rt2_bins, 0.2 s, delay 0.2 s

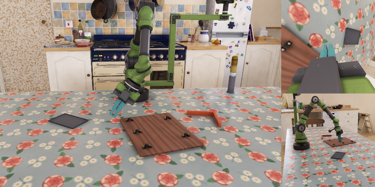R 387 -108 70, 4 -55 -83, -25 -81 52, 6. Camera 1259 -83 433, -95 9 -31, 9 100 1

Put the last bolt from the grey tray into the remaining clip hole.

0 126 165 128 141 152 190 255
